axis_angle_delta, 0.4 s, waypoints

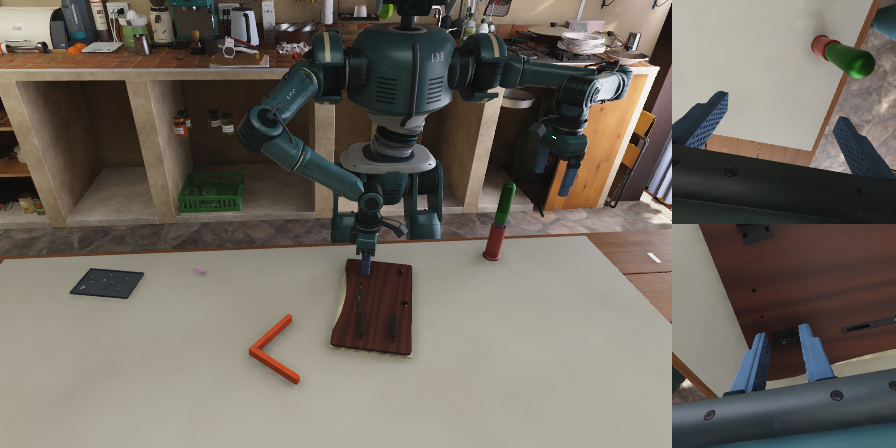R 344 -126 789, 0 1 -100, 97 -24 0, 31. L 372 299 1048, 0 0 -100, -100 1 0, 108. Base. Camera 1274 -316 1543, -83 10 -55, 10 99 2

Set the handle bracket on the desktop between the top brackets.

right position: 0.0 -0.1 1.2
base: 0.0 0.0 0.0
